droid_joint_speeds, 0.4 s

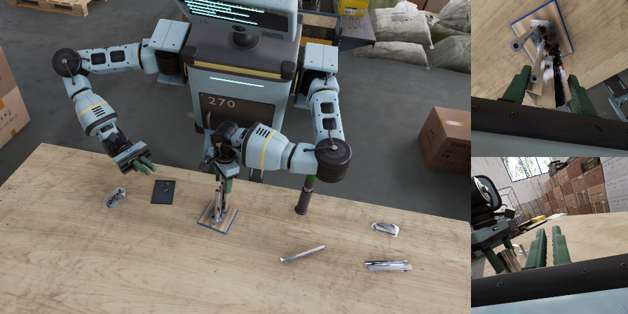R joints 92 78 -121 124 -122 -47 3, 388 -215 222, 56 81 18, 83 -54 -13, 10. L joints 102 15 -97 119 79 -87 56, 315 8 141, -2 2 -100, -77 -64 0, 54. Torso joints 452. Base. Camera 1119 129 1007, -73 -8 -67, -18 98 8

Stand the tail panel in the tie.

[0.00, 0.00, 0.00, 0.00, 0.00, 0.00, 0.00, 0.91, 0.00, 0.01, -0.01, 0.03, -0.01, 0.00, 0.00, 0.59, 0.000, 0.000, 0.000, 0.000]
